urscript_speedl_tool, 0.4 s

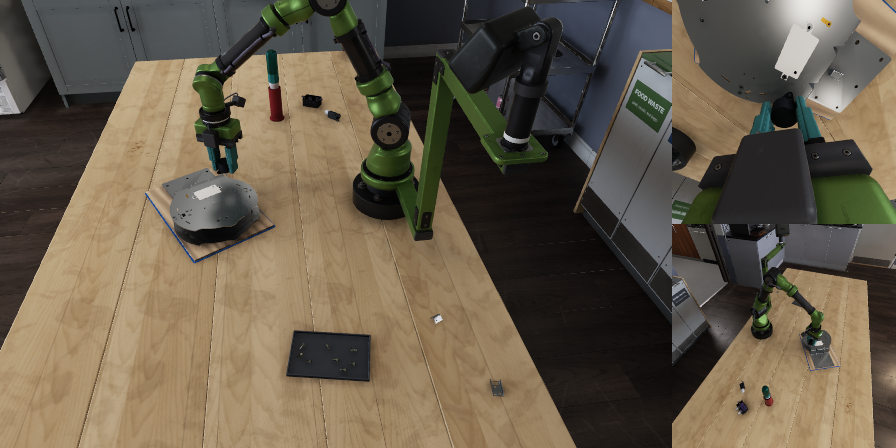R -275 661 985, 0 100 1, -96 0 29, 34. Camera 765, 0 65 76, 100 0 0

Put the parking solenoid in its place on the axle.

speedl(in_tool([0.184, -0.088, -0.016, 0.00, 0.02, 0.16]), a=5)
rq_move(191)
